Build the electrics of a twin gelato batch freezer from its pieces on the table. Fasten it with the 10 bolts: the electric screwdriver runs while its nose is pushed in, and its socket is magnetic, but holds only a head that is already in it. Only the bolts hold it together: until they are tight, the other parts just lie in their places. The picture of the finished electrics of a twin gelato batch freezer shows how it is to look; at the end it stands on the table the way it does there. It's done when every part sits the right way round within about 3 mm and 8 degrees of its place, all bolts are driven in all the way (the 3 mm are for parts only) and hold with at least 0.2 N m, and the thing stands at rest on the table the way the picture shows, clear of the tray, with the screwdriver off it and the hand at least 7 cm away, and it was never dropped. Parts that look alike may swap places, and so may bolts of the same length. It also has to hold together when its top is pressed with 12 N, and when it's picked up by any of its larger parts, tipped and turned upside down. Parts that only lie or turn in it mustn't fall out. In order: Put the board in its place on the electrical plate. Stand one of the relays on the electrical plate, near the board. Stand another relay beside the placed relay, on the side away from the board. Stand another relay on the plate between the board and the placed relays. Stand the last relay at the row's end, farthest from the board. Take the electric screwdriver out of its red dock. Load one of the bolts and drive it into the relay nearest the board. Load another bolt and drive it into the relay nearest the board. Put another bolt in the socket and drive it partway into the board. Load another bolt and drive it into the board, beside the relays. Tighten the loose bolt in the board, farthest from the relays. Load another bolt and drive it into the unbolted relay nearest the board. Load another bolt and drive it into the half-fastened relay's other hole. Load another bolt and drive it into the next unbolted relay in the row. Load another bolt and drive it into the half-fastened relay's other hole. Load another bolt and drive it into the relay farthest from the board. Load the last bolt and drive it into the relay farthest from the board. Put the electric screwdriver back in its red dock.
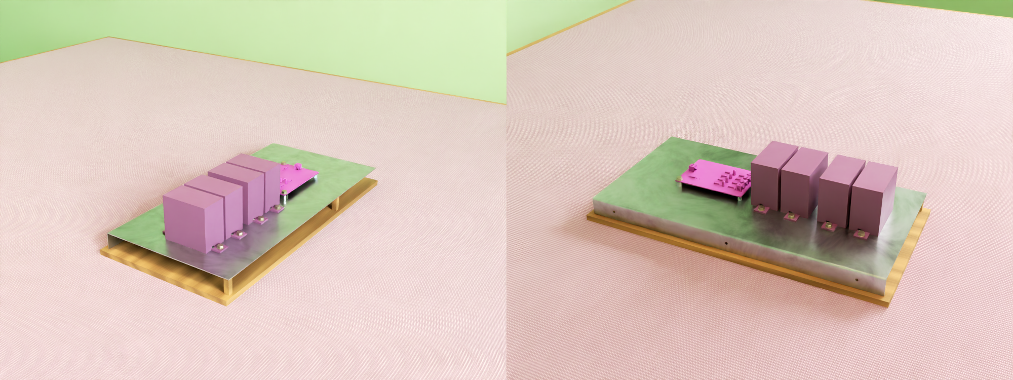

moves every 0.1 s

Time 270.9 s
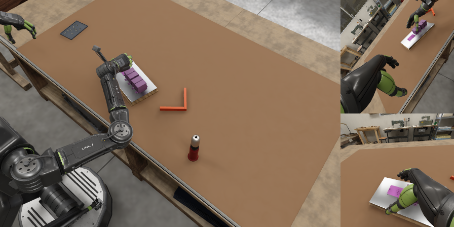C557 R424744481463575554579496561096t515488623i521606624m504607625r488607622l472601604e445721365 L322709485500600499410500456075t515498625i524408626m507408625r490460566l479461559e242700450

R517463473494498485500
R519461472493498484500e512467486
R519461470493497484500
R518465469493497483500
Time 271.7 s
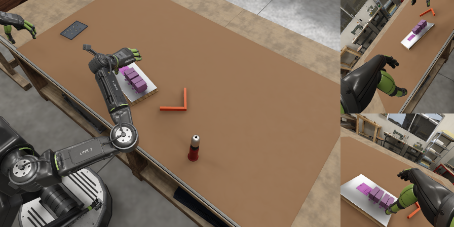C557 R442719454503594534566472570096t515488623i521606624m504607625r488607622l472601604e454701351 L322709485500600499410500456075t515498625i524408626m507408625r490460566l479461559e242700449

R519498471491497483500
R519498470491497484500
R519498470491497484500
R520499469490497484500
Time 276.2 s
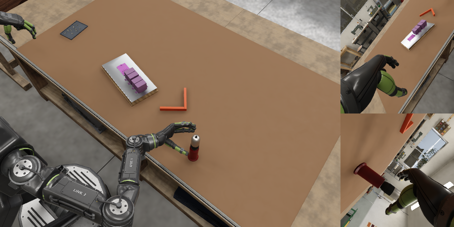C557 R512744370596509473526512596096t515488623i521606624m504606625r488607622l472601604e453707291 L323709484500600500410500456075t515498625i524408626m507408625r490460566l479461559e242700449

R531501489
R531502489
R528502491
R523501493
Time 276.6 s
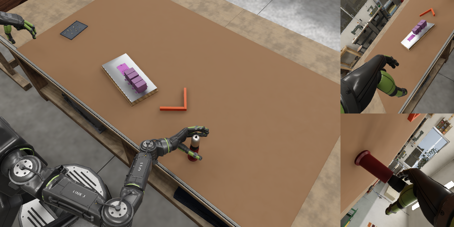C557 R525745366596509473526512596096t515488623i521606624m504606625r488607622l472601604e453707290 L323709484500600500410500456075t515498625i524408626m507408625r490460566l479461559e242700449

R517500495
R512500496
R508500498
R505500499
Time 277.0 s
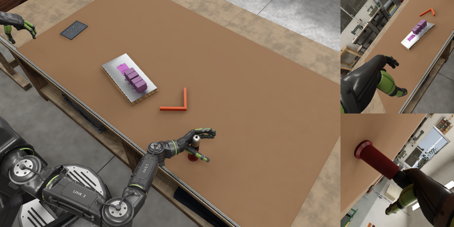C557 R531746365596509473526512596096t515488623i521606624m504606625r488607622l472601604e453707290 L323709484500600500410500456075t515498625i524408626m507408625r490460566l479461559e242700449

R503500499
hold
hold
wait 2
Rt503508502i500487503m500494500r500499500
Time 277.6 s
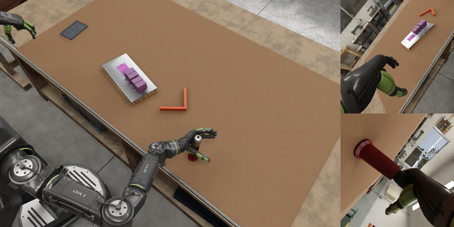C557 R531746365596509473526512596096t515488623i521606624m504606625r488607622l472601604e453707290 L322709484500600500410500456075t515498625i524408626m507408625r490460566l479461559e242700449

Rt509525504i500451495m501469496r500481501l499498501
Rt514557494i499435467m501438468r501442485l502469505
Rt513561484i499456442m501445446r502434453l506439485
Rt509545480i499488449m500473448r502458440l506443454
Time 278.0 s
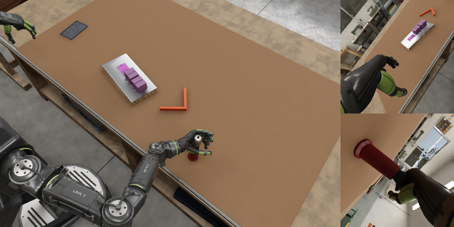C557 R531746365596509473526512596000t529540620i521538590m505545593r489547603l477564607e453707290 L322709484500600500410500456075t515498625i524408626m507408625r490460566l479461559e242700449

Rt506522484i500503474m500495475r501489460l501473448
Rt504514486i500503489m501500490
Rt501510490i501504489m501500490r501502487l501504484
Rt500509492i501505488m501501488r501503486l500505483
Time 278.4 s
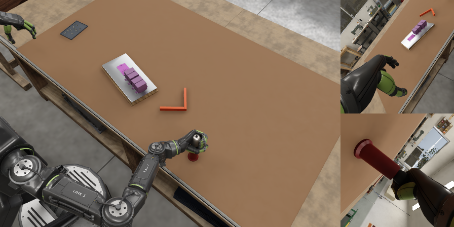C557 R531746365596509473526512596000t535562603i520537575m505539576r490534572l478533570e453707290 L322709484500600500410500456075t515498625i524408626m507408625r490460566l479461559e242700449

R500498499i501506487m501501487r501504485l500506482
R500495500t499506495i501506486m501502486r500505484l500508481
R500488500t499506496i501507485m500502485r500506483l500510481
R500479500i501508485m500503484r500507483l500510480
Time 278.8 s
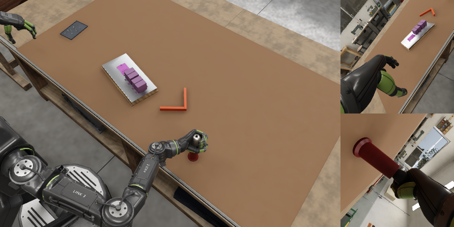C557 R532744365596509473526512596000t535563601i520537574m505538575r491533571l478533569e453707289 L323709484500600499410499456075t515498625i524408626m507408625r490460566l479461559e242700449

R499470500t499507497i501508484m500504483r499508482
R499463501m501504482r499507481l500508481
R500458500l500508480
R499456499t499508496m501504481r500507481
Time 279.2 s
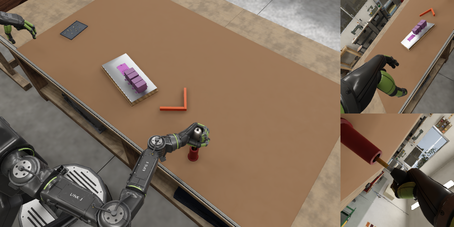C557 R532730365596509473526512596000t535562602i520537574m505538574r490533570l478532568e451705287 L323709484500600500410500456075t515498625i524408626m507408625r490460566l479461559e242700449

R498460499i500508484l500508480
R499470499t499509496m500504481r500507480
R500482499t498509495i500507483m500504480l501508479
Rt498510494r500507480
